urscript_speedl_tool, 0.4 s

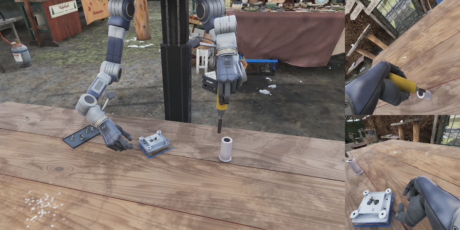R -184 607 753, 65 74 17, 25 0 -97, 11, tips 18 28 106, 17 65 108, 6 44 74, -10 40 66, -22 39 59. L 157 397 720, 7 100 -1, 10 0 100, 24, tips 15 -26 125, 23 -66 125, 6 -64 123, -11 -43 56, -21 -42 51. Base. Camera 662, -2 54 84, 100 4 0

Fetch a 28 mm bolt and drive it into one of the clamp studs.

speedl(in_tool([0.001, 0.000, 0.000, 0.00, 0.00, 0.00]), a=5) # right
rq_move(225) # right
set_thumb([0.000, 0.000, 0.000]) # right
set_index([0.000, 0.000, 0.000]) # right
set_middle([0.000, 0.000, 0.000]) # right
set_ring([0.000, 0.000, 0.000]) # right
set_little([0.000, 0.000, 0.000]) # right
speedl(in_tool([-0.059, -0.016, 0.033, -0.02, 0.00, -0.21]), a=5) # left
rq_move(233) # left
set_thumb([0.000, 0.000, 0.000]) # left
set_index([0.000, 0.000, 0.000]) # left
set_middle([0.000, 0.000, 0.000]) # left
set_ring([0.000, 0.000, 0.000]) # left
set_little([0.000, 0.000, 0.000]) # left
set_base([0.000, 0.000, 0.000])
